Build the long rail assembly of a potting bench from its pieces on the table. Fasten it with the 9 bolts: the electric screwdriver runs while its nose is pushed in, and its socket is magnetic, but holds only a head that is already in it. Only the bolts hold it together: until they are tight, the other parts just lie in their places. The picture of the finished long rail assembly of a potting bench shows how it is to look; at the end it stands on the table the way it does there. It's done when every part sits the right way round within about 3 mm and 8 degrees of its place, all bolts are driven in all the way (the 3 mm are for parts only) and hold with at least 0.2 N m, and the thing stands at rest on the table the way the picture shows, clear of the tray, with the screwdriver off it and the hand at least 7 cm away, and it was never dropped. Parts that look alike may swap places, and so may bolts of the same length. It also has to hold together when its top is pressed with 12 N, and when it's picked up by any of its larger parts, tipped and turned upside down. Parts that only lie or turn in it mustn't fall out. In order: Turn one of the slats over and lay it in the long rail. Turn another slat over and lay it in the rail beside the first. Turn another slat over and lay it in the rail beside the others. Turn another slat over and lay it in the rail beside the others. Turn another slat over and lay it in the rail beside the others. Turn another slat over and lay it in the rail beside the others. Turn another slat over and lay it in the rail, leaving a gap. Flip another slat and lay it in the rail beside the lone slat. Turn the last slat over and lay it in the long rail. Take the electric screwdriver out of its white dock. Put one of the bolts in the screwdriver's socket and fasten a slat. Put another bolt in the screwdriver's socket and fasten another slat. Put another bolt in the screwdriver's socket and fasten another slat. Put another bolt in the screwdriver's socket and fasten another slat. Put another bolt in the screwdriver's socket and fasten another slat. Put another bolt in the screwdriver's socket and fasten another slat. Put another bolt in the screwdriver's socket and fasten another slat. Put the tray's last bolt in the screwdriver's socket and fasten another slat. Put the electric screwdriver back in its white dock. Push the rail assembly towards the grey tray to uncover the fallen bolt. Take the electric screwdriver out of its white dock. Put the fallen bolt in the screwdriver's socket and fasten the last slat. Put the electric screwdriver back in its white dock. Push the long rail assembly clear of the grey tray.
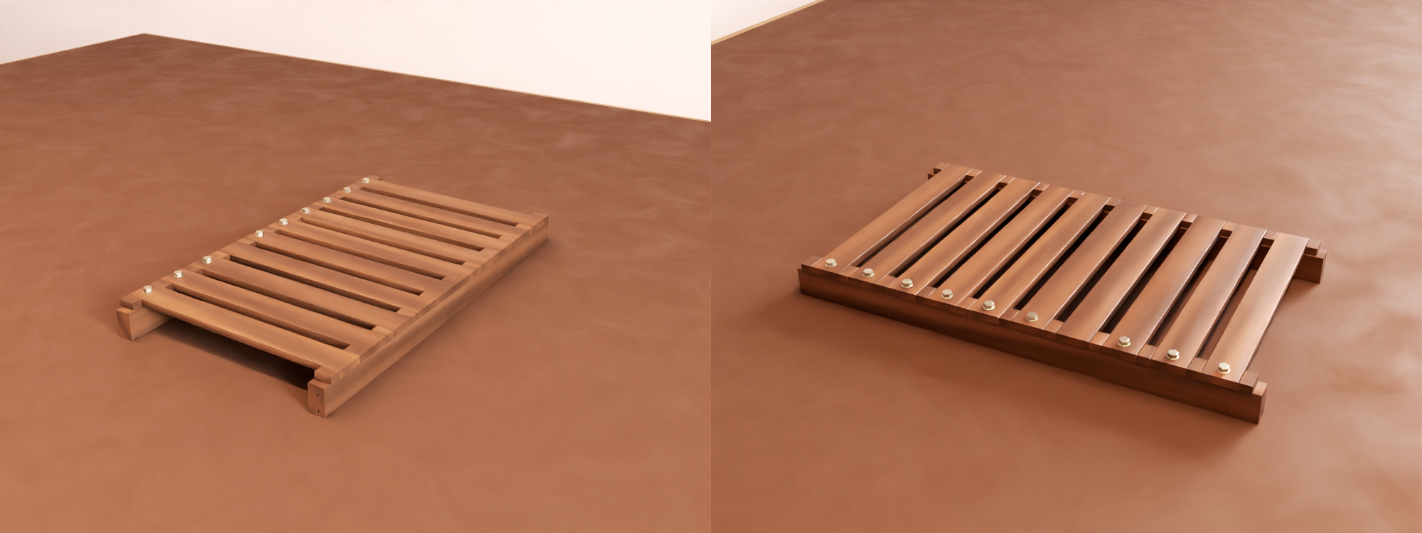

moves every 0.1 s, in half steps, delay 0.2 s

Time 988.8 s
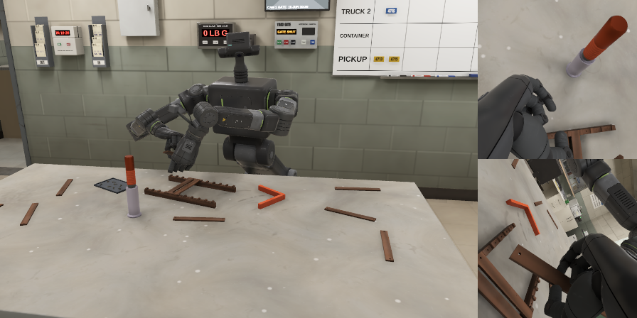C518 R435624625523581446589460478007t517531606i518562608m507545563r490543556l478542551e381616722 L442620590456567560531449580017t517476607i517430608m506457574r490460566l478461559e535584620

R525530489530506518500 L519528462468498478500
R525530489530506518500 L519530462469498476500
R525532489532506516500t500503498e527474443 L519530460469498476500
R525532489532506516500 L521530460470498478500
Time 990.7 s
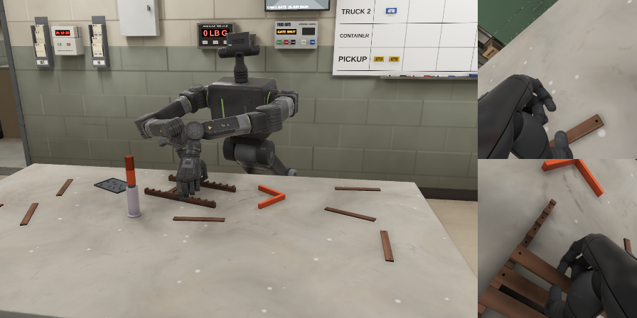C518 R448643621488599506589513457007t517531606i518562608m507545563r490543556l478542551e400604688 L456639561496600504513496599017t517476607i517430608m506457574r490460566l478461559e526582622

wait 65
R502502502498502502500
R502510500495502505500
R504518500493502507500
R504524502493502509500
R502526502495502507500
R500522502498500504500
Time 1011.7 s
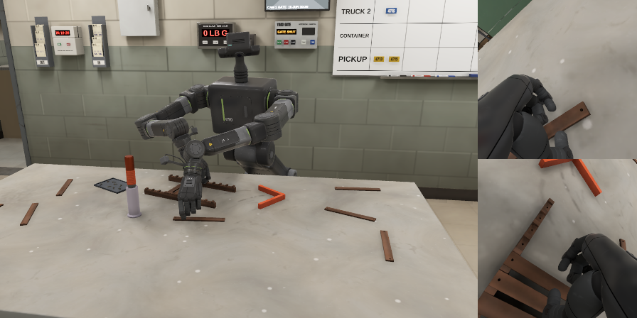C518 R449643620486599501588513455015t517526606i517568608m506543574r490540566l479539559e400605689 L456656561497600504514496599017t517476607i517430608m506457574r490460566l478461559e525591623

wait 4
Li500499501
hold
hold
hold
Lt500499500i500500501
R498494502500502498500 Li500501500
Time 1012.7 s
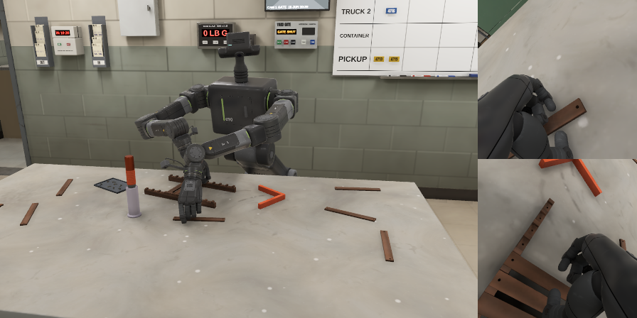C518 R449643620486599501588513455015t517526606i517568608m506543574r490540566l479539559e400605689 L456659561497600504514497599018t517476607i517430608m506457574r490460566l478461559e525592623

R496490502503502494500 L500500502502500500500t500496499i500503499m500500499r500500499l501500499
R490484503503504488500 Lt501494498i501506498m500500497r500500497l501500497
R483480504506508485500 L500498502t501493498i501506498
R477474505506510481500 Lt500496499m500500497r500500497
R475472505509510477500e482498516 Lt500496499i500503499m500500497r500500497l500500498
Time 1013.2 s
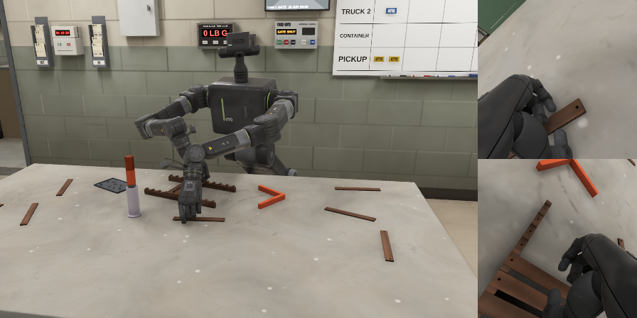C518 R448642620490599502588510454015t517526606i517568608m506543574r490540566l479539559e399605689 L456659561496600505514496599013t517472606i517433606m506457573r490460565l479461558e525592623

R473470505509512475500 Li500503499m500500497l500500498
R473470505509512475500 Lt501496499i501504499m500500497r500500497l500500498
R475472507509510477500 Lt501495499i501505499m500500497r500499497l500499498
R475472507509510477500 Li501506499m500500497l500499498
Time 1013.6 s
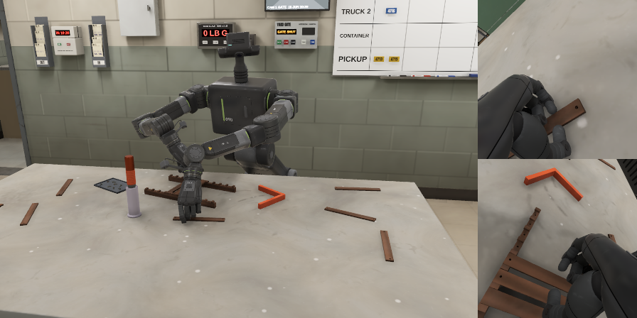C518 R444638621506599508585499447015t517526606i517568608m506543574r490540566l479539559e395605693 L456659561496600505514496599007t517469605i518436606m506457569r490460561l479460555e524592623

R475470507509512475500 Lt501494498m500500497r500499498l500499498
R473472507509512475500t500499500 L502498502i501506498m500499498r500499498l500499498
R473472507509510477500i499501500 L502496502i501507498m500499498
R475472507509510477500 Ll500499499
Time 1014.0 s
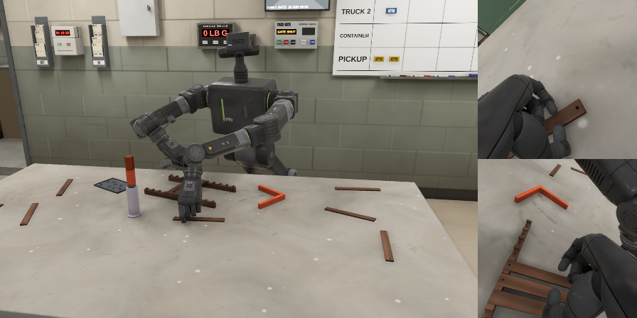C518 R439633623524596513579488440015t517526606i517568608m506543574r490540566l479539559e392606696 L456659561496600505514496599007t518469606i518437607m506457565r490459558l479459552e525592623

R475472507509512477500i500501500 L502494502m500499499r499499499
R475474507509512477500 L502492502t500493497
R475474507509510475500 L502478502i501506497r500499499
R475472509509510475500 L502462504e500478498
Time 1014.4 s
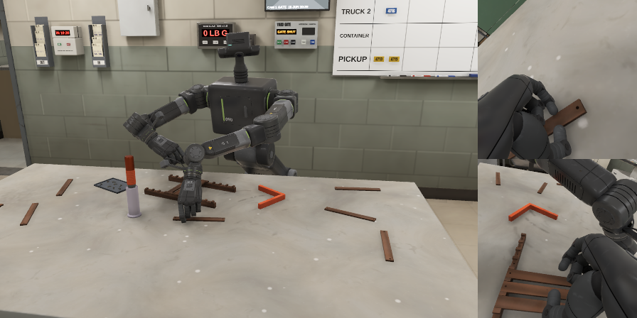C518 R434628625542589516571479433016t517525606i517569608m506544574r490540566l479539559e390608700 L456658561497600505514496599007t518469606i518437608m506455563r490458556l478458551e525592623

R475472509509510477500 L496442516499500508500
R475472507507510477500 L490426533498500518500
R475474507509512477500 L484424548497502528500
R477472507509512477500t500499500 L481434556496502534500
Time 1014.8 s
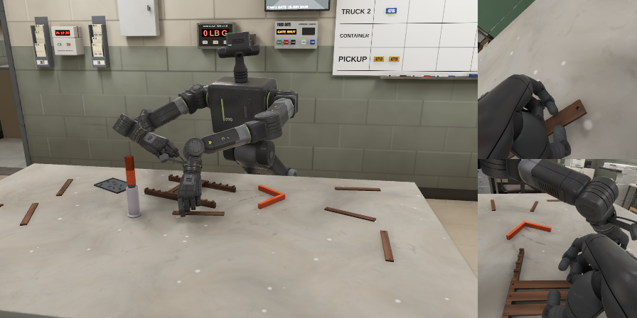C518 R430623627558580518562472426016t517525606i517569608m506544574r490540566l479539559e388609703 L455652563495600504514496599008t518469606i518437608m506455563r490457556l478458551e527588622

R477472507509510475500 L481444562496502538500e556486488
R477474509509510475500 L479448562496502538500
R477474509509512477500 L479446562496502538500
R477476509509512477500 L479446562498504538500
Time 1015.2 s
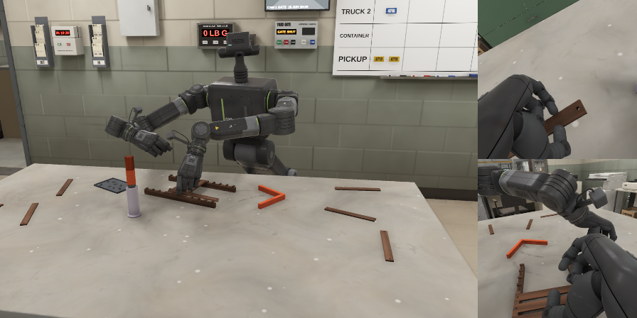C518 R426618629572567517550467420017t517524606i517569608m506544574r490540566l479539559e387611706 L450638573472596501515504599008t518469606i518437608m506455563r490457556l478458551e539583619

R479476510507510477500 L481446562498504536500
R477474509507510475500 L481446562496502536500
R477474507509510475500e494504517 L480446564496502538500e518512500
R477474507509510477500i500501500 L478448564496502538500
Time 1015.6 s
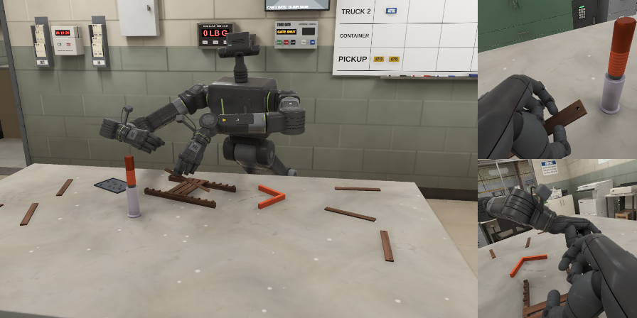C518 R422613631584553514537464414017t517524606i517569608m506544574r490540566l479539559e386614710 L443627586447585499515511598008t518468606i518437608m506455563r490457556l478458551e548584618

R477472507509510477500 L476448564496502538500
R477472509509512475500 L476448564496502538500
R479472508509512475500 L476450564496504538500i501507496
R481474508509510477500t500499500 L478452564496504538500e490530503
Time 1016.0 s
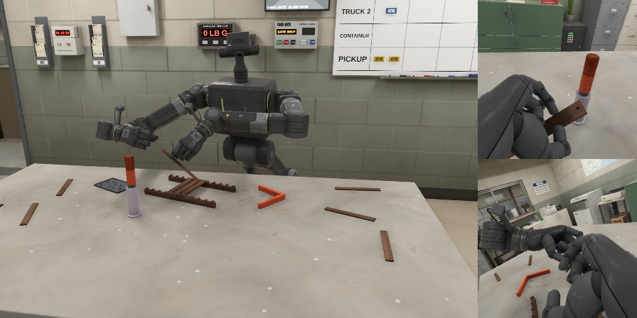C518 R418607632593536510524464410017t517524606i517570608m506544574r490540566l479539559e384615714 L436616598427568496512518598008t518468606i518437608m506455563r490457556l478458551e550587618

R481476508509510477500 L480452564496502538500
R479476510507510475500 L480450566496502538500
R479474510507512475500 L476448566495502540500t501493497i501506497e467534508
R479474510509512477500e504520519 L473448561496502538500
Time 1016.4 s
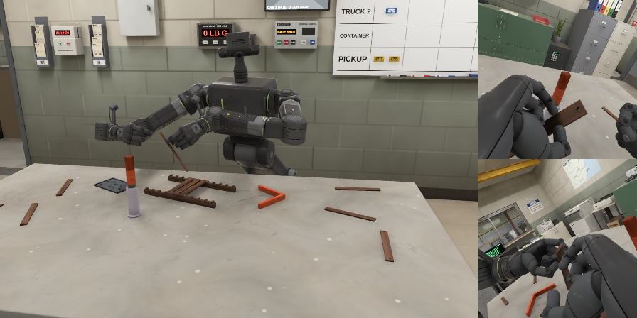C518 R414602634598519505511467406018t517524606i517570608m506544574r490540566l479539559e383617719 L430605611411546496508524597008t518469606i518437607m506455563r490457556l478458551e548594619

R493474509509510479500 L472450563496502538500
R513478508506508481500e510530515 L474452563496502538500e449560524
R528484505504506486500 L480460552496502534500e452574531
R534492502e516526502 L483470538497502526500e460568532
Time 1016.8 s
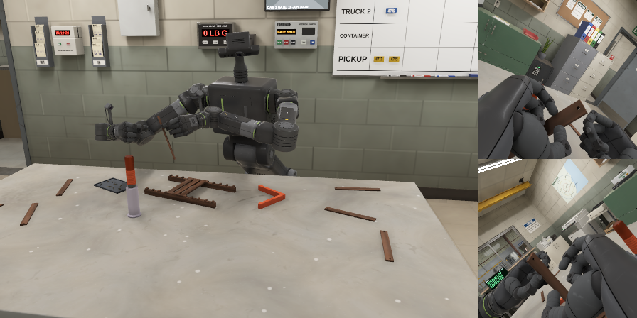C518 R411596636600502497498472404018t517523606i517570608m506544574r490540566l479539559e383621724 L423593624402520496502529596008t518469606i518437607m506455563r490457556l478458551e540600621

R526496501 L491480521498500516500e475544523
R514498500
hold
hold
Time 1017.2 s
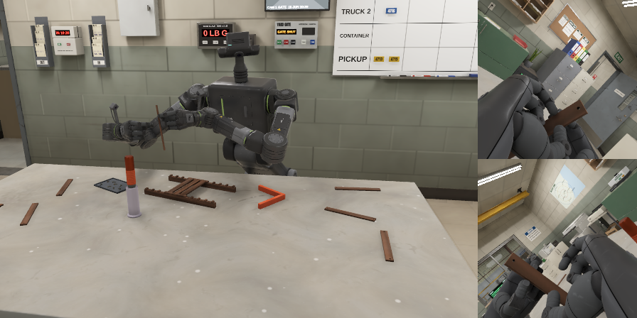C518 R417594636600496494493474404018t517523606i517570608m506544574r490540566l479539559e386626726 L418585633400501496497531595008t518469606i518437607m506455563r490457556l478458551e531613627

hold
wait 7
Lt500493497
hold
hold
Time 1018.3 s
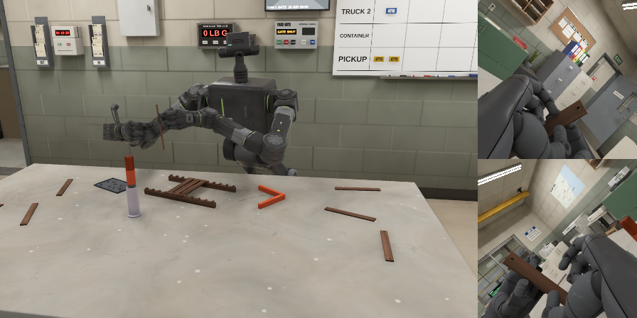C518 R417594636600496494494474404018t517523606i517570608m506544574r490540566l479539559e386626726 L418585633400501496497531595008t518469606i518437607m506455563r490457556l478458551e531613627

hold
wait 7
R512496501502498496500
R522496501503494492500
R528496501503492490500
